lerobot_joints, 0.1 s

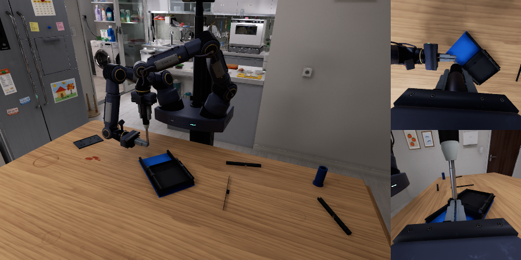R joints 10 69 -19 92 72 87 14, 449 -92 115, 0 100 -10, 100 0 1, 3. L joints -31 48 14 78 -27 71 54, 450 -82 273, 0 0 -100, 1 100 0, 32. Torso joints 552. Base. Camera 1301 503 723, -83 -32 -46, -37 93 3
{"right_j1.pos": 10.3, "right_j2.pos": 68.5, "right_j3.pos": -19.3, "right_j4.pos": 92.2, "right_j5.pos": 72.4, "right_j6.pos": 87.4, "right_j7.pos": 14.1, "right_grip.pos": 2, "left_j1.pos": -30.7, "left_j2.pos": 48.0, "left_j3.pos": 14.4, "left_j4.pos": 78.5, "left_j5.pos": -27.2, "left_j6.pos": 70.9, "left_j7.pos": 54.2, "left_grip.pos": 29, "t1.pos": 552.3, "forward.pos": 0.0, "left.pos": 0.0, "turn_left.pos": 0.0}

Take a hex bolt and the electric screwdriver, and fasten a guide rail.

{"right_j1.pos": 10.3, "right_j2.pos": 68.5, "right_j3.pos": -19.3, "right_j4.pos": 92.2, "right_j5.pos": 72.4, "right_j6.pos": 87.4, "right_j7.pos": 14.1, "right_grip.pos": 5, "left_j1.pos": -30.7, "left_j2.pos": 48.0, "left_j3.pos": 14.3, "left_j4.pos": 79.1, "left_j5.pos": -27.2, "left_j6.pos": 70.1, "left_j7.pos": 54.6, "left_grip.pos": 0, "t1.pos": 552.4, "forward.pos": 0.0, "left.pos": 0.0, "turn_left.pos": 0.0}
